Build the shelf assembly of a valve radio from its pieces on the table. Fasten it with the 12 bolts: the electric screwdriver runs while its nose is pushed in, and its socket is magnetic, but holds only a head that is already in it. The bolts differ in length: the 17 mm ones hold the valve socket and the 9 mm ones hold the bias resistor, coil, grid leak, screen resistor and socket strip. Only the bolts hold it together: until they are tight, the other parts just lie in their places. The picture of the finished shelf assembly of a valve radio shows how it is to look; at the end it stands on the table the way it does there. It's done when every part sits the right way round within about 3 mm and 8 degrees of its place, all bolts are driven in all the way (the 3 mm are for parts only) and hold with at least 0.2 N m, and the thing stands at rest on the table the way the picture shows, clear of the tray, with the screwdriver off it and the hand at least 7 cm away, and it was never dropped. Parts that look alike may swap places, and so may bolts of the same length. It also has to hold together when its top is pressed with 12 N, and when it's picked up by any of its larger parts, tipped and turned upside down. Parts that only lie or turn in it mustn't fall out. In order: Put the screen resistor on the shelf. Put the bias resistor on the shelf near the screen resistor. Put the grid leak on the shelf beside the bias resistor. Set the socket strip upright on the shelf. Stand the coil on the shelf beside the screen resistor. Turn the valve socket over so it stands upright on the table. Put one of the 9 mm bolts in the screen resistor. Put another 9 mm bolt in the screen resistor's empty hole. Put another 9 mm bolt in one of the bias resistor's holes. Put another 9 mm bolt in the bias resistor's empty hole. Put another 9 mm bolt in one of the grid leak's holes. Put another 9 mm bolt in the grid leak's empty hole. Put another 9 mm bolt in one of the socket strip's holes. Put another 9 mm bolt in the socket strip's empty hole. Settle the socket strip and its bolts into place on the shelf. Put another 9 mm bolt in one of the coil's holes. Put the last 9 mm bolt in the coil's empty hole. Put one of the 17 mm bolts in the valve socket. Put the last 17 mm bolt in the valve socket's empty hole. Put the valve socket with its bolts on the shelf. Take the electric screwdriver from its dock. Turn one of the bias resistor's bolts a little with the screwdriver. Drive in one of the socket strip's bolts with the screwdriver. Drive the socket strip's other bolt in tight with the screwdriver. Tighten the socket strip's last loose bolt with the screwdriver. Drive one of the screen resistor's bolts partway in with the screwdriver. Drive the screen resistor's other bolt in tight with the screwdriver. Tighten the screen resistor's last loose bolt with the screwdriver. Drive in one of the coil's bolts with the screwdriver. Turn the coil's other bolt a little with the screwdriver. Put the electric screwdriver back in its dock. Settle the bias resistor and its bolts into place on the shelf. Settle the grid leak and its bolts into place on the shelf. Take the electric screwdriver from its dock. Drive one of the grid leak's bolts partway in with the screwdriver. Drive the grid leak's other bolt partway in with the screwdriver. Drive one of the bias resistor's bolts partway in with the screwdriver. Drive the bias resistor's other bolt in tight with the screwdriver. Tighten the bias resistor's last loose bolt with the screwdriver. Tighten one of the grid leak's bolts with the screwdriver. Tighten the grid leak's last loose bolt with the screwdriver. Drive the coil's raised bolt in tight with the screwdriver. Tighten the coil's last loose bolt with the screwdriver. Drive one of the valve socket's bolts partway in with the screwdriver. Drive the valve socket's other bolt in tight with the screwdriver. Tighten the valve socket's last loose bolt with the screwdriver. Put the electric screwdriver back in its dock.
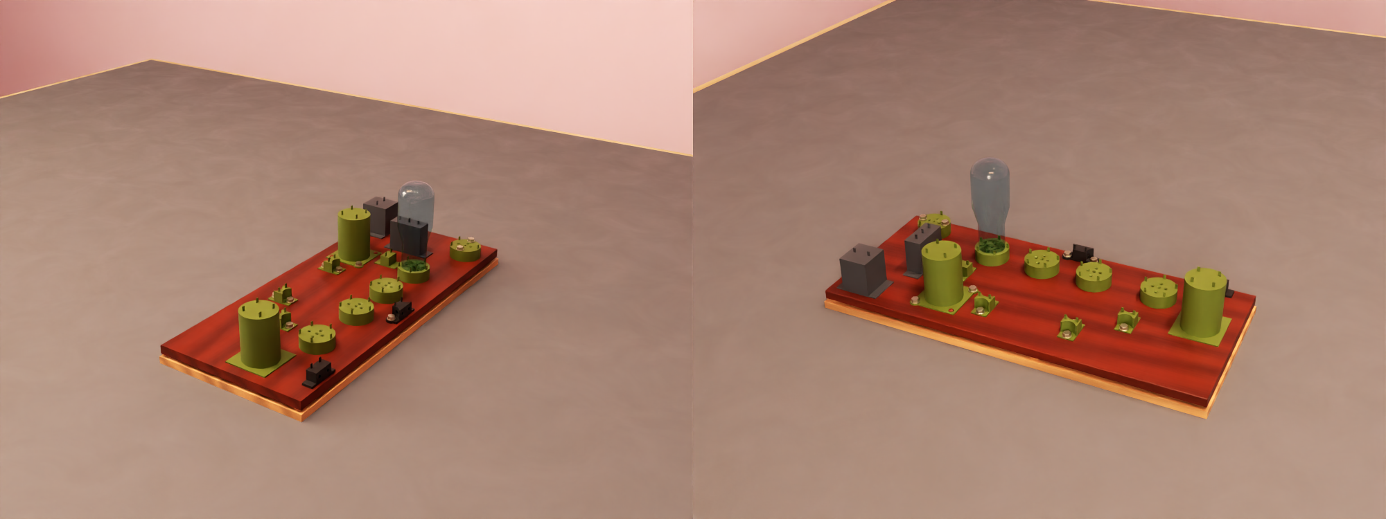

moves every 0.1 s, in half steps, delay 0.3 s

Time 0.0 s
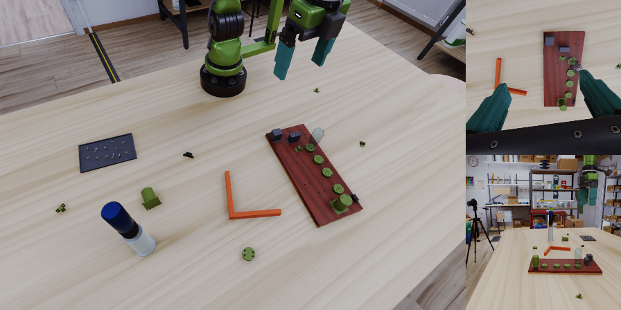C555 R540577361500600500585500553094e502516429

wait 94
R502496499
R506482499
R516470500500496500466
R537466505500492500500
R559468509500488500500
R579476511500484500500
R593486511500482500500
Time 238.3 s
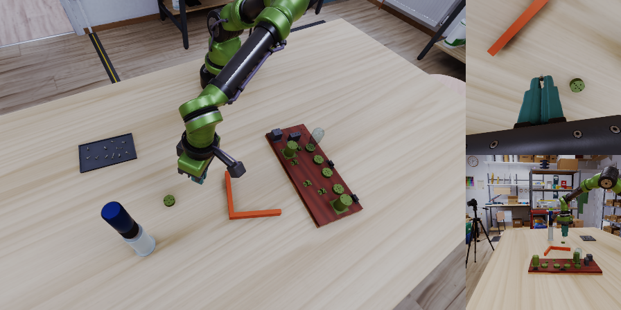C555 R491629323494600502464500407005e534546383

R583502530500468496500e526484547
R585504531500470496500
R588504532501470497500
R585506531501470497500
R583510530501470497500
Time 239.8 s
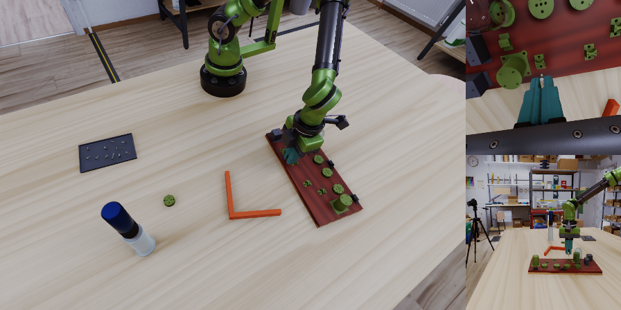C555 R549636344500600500537500407005e550539411

hold
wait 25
R500504500
R500508500
R500510500
R500508500
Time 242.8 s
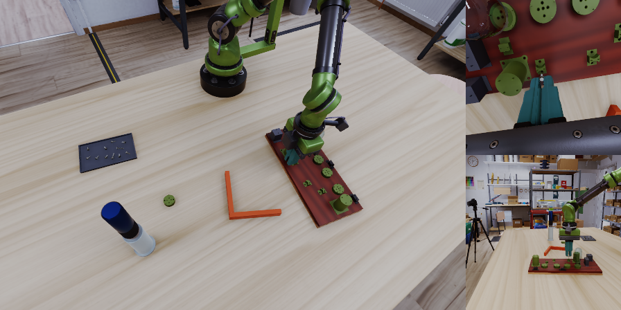C555 R550638344500600500538500407005e550540410

R500508500
R500506500
R500506500
R500506500
hold
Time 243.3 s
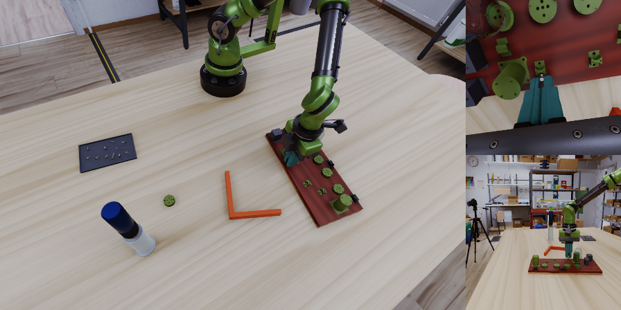C555 R550640344500600500538500407005e551541409

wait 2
R500500500
hold
Re488490495
hold
R500502500
hold
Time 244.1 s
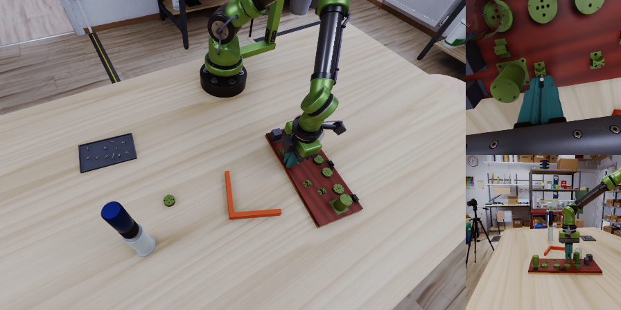C555 R550641344500600500538500407005e551541409

R500504500
R500504500
hold
hold
hold
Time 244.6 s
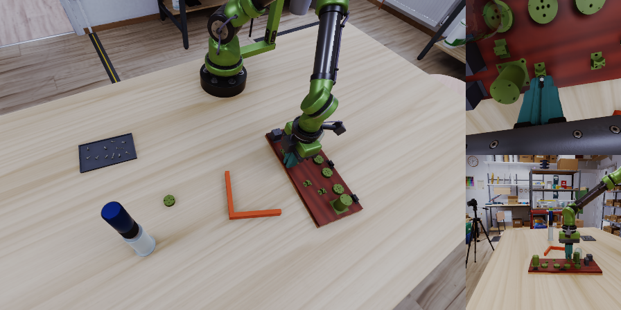C555 R550642344500600500538500407005e550540408

hold
Re492494498
hold
hold
R500500500500500500505
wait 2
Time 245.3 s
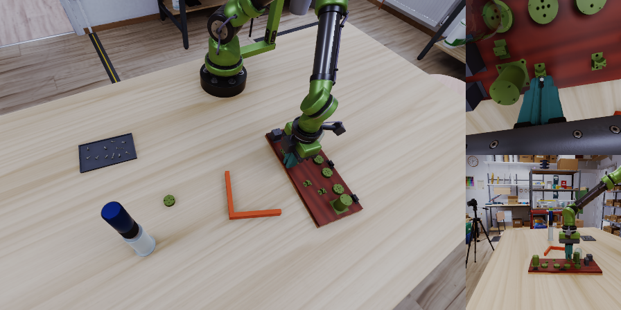C555 R550642344500600500538500407005e549540407

hold
hold
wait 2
R500496500
R500494500
R500490500
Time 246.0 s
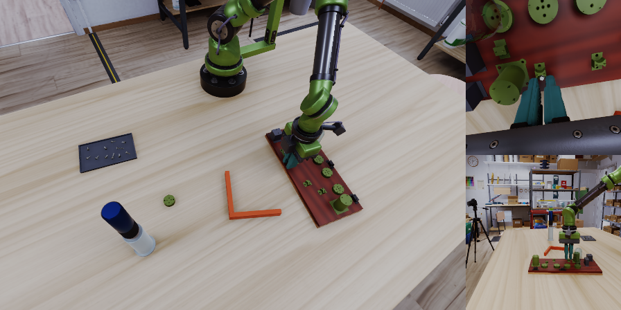C555 R550642344500600500538500407010e549540407

R500488500
R500486500
R500488500
R500492500
hold
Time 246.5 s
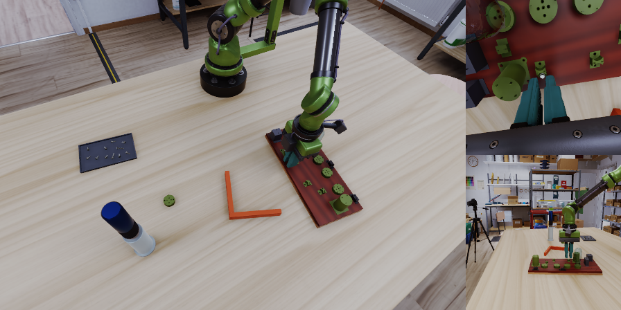C555 R550640344500600500538500407010e548539408

hold
hold
Re478486489
hold
hold
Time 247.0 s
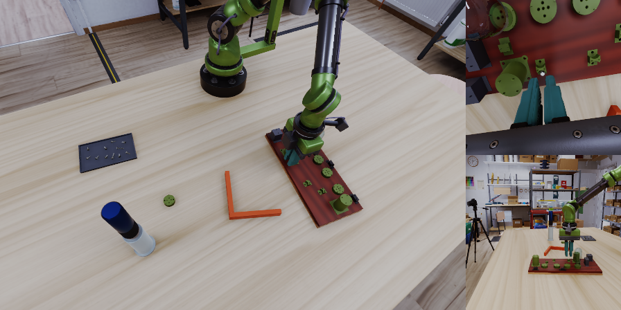C555 R550638344500600500538500407010e547538409

hold
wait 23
R499498498
R494488497500502500500
R486476492500504500500
R470470482500510500500
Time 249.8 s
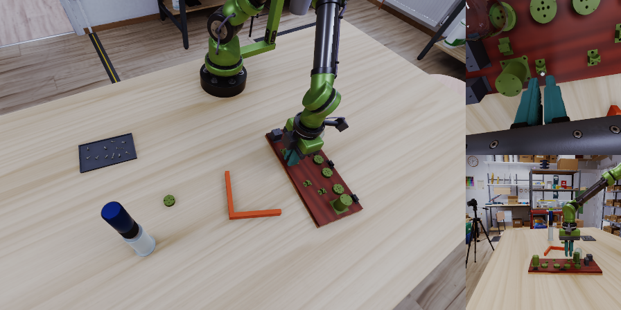C555 R550638344500600500538500407010e545536407

R452470474500516500516
R434472467499520498500
R421476463501524497500
R413480466501524497500
R412484468500524500500
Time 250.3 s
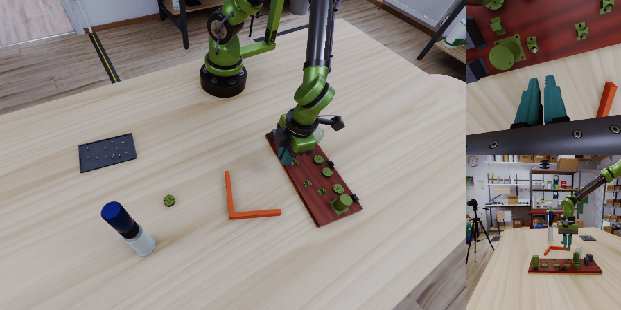C555 R542632340500600500529500404010e541534407

R413488470500526500500
R412492473501526497500
R410492474501526497500
R410492476499524498500
R408494482499524498500
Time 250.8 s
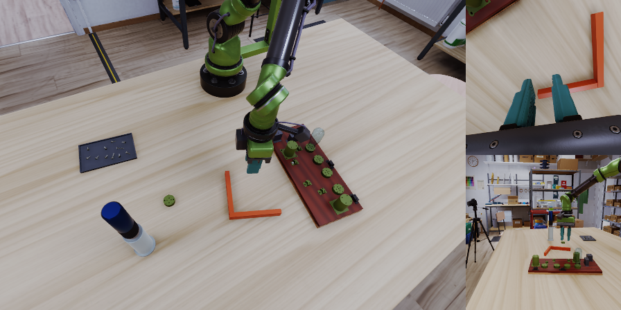C555 R518627331502600500506500400026e534533399

R406496487500524500500
R406498490500524500500
R403500494499524498500
R405500497499526498500
R407500501499526498500
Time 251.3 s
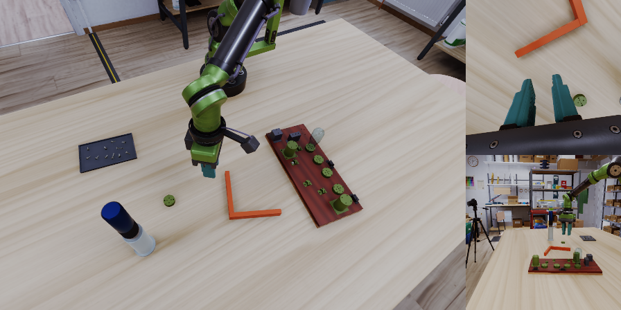C555 R493625326504600500482500402026e525535390

R407504505499524498500
R409506509499524498500
R410504510498524501500
R410504515498522501500
R410508519499522498500e455520477
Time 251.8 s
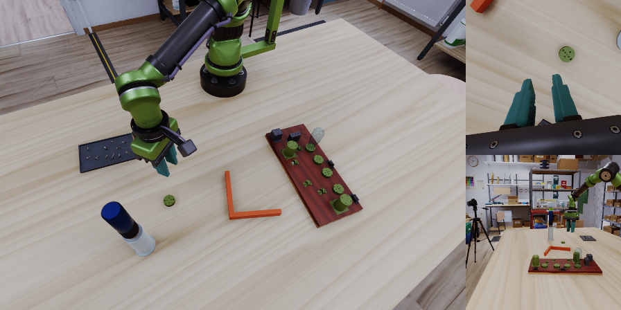C555 R467626326506600498460501408026e514538381

R411512521499524498500
R411512526499524498500
R411514528497522499500
R413520532498522501500
R415524533500522500500
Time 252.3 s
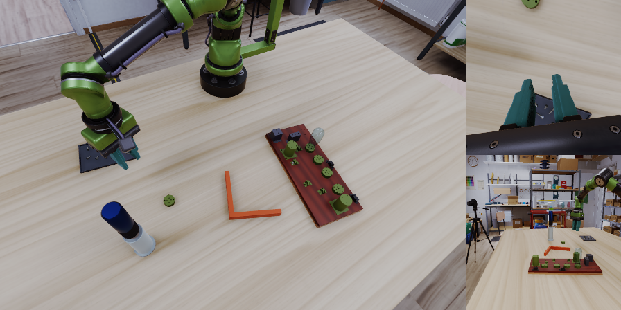C555 R443628331506600496441500420026e501543375

R420528532499522498500
R425530534497520499500
R436530533498518501500
R448530531500514500500
R462526523500510500500
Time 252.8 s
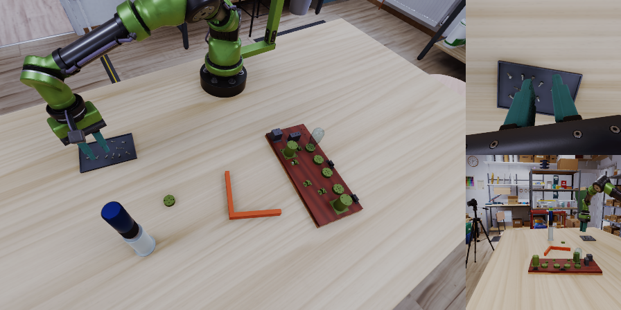C555 R420634340507600493425501434026e485549372

R473522517498508501500
R482516510
R489512506500502500500
R498506501
hold
